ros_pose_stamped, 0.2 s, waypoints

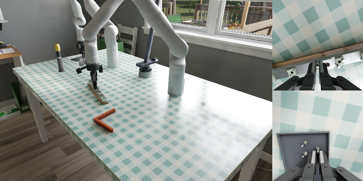R 134 -696 788, 0 0 -100, -20 98 0, 6. L 435 20 825, -1 0 -100, -48 -88 1, 5. Camera 981 1032 1339, -59 -68 -44, -76 65 -1
right_pose: {position: {x: 0.1343, y: -0.6963, z: 0.7883}, orientation: {x: -0.100, y: 0.995, z: 0.000, w: 0.001}}
right_gripper: {position: 0.0055}
left_pose: {position: {x: 0.4354, y: 0.0205, z: 0.8254}, orientation: {x: 0.969, y: -0.247, z: -0.003, w: 0.002}}
left_gripper: {position: 0.0051}

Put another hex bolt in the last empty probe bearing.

right_pose: {position: {x: 0.1344, y: -0.6962, z: 0.7852}, orientation: {x: -0.101, y: 0.995, z: 0.001, w: 0.001}}
right_gripper: {position: 0.0030}
left_pose: {position: {x: 0.4354, y: 0.0205, z: 0.8224}, orientation: {x: 0.969, y: -0.247, z: -0.003, w: 0.002}}
left_gripper: {position: 0.0002}
